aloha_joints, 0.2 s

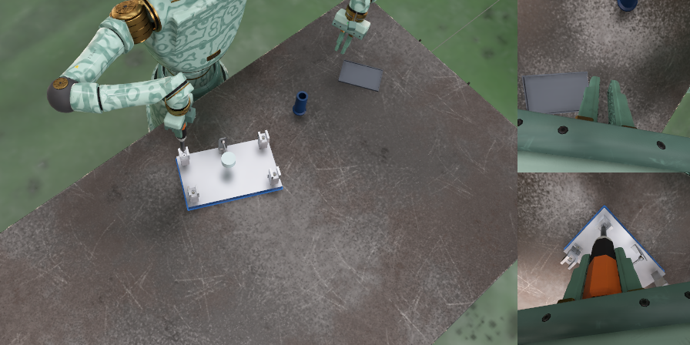R joints 121 72 -101 131 138 -113 63, 379 -299 241, 1 0 -100, -54 84 -1, 30. L joints 72 83 -69 118 -103 79 -65, 425 333 153, 12 -38 -92, -95 -31 0, 13. Torso joints 273. Base. Camera 1129 -754 1795, -29 31 -90, 65 76 6
[1.253, 1.454, -1.200, 2.051, -1.797, 1.383, -1.126, 0.11, 2.115, 1.253, -1.758, 2.279, 2.407, -1.978, 1.098, 0.27, 0.273, 0.000, 0.000, 0.000]

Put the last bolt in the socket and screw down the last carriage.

[1.253, 1.455, -1.200, 2.051, -1.796, 1.382, -1.126, 0.11, 2.095, 1.255, -1.759, 2.288, 2.379, -1.960, 1.094, 0.00, 0.273, 0.000, 0.000, 0.000]
